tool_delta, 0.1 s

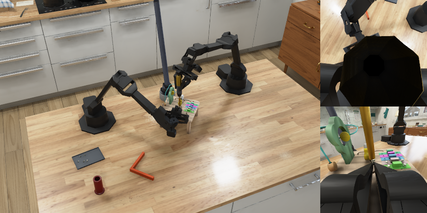R 90 1193 1459, 32 24 92, 94 2 -33, 2. L 84 1047 1457, -34 89 -30, -67 0 75, 28. Camera 1310, -1 63 78, 100 1 0

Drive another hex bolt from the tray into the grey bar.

R500500500500500500498 L497502501500500500495
